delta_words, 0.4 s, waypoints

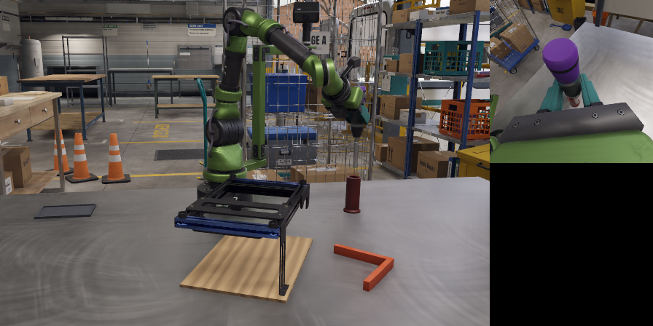R 298 158 1232, 55 55 63, 76 -2 -65, 35. Camera 431, 0 22 97, 100 0 0

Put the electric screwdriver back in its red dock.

R right 12 down 15 away 34 ccw 6 close 9
